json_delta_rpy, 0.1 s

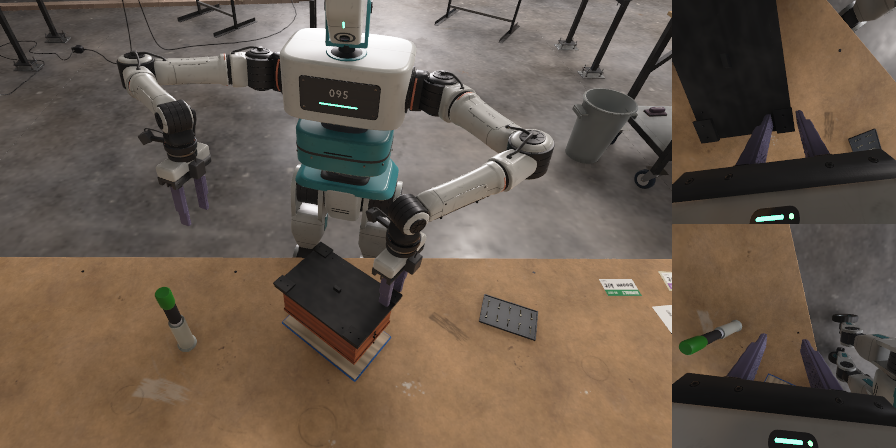R 428 -296 1025, 9 -2 -100, -98 17 -10, 60. L 495 215 955, 0 -1 -100, -90 44 -1, 42. Base. Camera 1069 207 1767, -67 -15 -72, -24 97 2

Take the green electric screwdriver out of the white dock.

{"right": {"position": {"x": 12.2, "y": 1.7, "z": -5.5}, "rotation": {"roll": -1.2, "pitch": -2.1, "yaw": 6.8}}, "left": {"position": {"x": 0.2, "y": -0.1, "z": 0.3}}}
